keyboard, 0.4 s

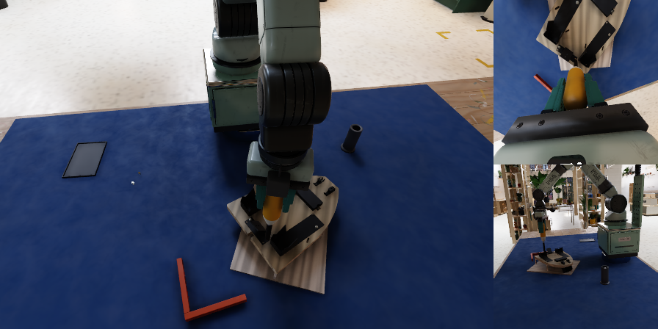R 55 400 261, 0 100 -1, 99 0 -15, 35. Camera 633, 1 75 66, 100 -2 0

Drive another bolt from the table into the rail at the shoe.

> f5 x34
